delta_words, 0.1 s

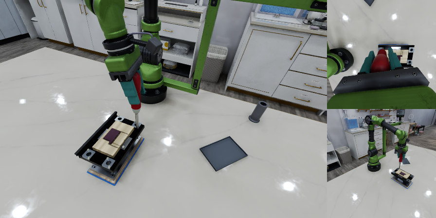R -58 271 357, 24 97 -6, -21 0 -98, 38. Camera 500, 4 67 74, 100 -6 0

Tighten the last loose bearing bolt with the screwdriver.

R down 5 tipaway 0 close 38
